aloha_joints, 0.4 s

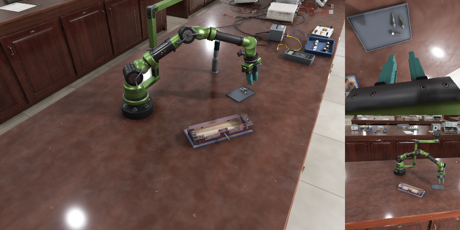R joints -50 54 -18 53 -4 71 37, 465 415 865, 19 16 -97, 34 92 21, 30. Camera 727 -774 1572, -42 65 -63, 85 53 -2
[-0.871, 0.949, -0.306, 0.930, -0.063, 1.231, 0.638, 0.31]

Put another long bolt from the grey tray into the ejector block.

[-0.980, 1.156, -0.380, 0.630, -0.261, 1.458, 0.590, 0.31]
